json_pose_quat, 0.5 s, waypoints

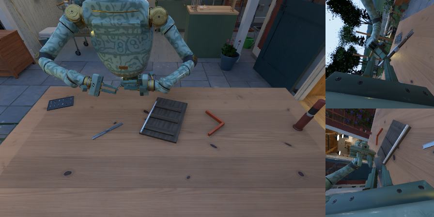R 428 4 159, -1 94 -35, 53 -29 -79, 14. L 415 68 186, 0 -100 0, 0 0 -100, 25. Base. Camera 1120 262 690, -72 1 -69, 0 100 1
{"right": {"position": [0.428, 0.004, 0.159], "rotation": [0.550, -0.788, -0.231, -0.155], "gripper": 0.014}, "left": {"position": [0.415, 0.068, 0.186], "rotation": [0.002, 0.000, -0.708, 0.706], "gripper": 0.025}, "base": [0.000, 0.000, 0.000]}

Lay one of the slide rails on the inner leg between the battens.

{"right": {"position": [0.462, -0.008, 0.183], "rotation": [0.695, -0.719, -0.017, -0.019], "gripper": 0.000}}
